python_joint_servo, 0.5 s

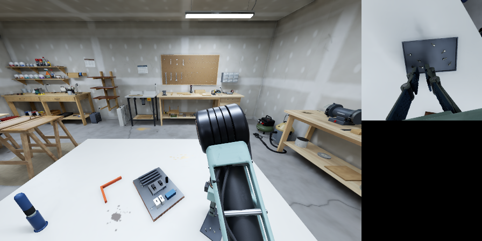R joints -19 32 -27 123 29 31 85, 427 -32 46, 0 0 -100, -91 42 0, 17. Torso joints 306. Base. Camera 13 135 721, 93 0 -37, 0 -100 0
arm.servo_j([-0.328, 0.554, -0.478, 2.153, 0.500, 0.538, 1.481])
arm.gripper.move(0.017)
torso.move(0.306)
base.move(0.000, 0.000, 0.000)

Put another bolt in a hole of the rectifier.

arm.servo_j([-0.301, 0.594, -0.443, 2.153, 0.536, 0.497, 1.459])
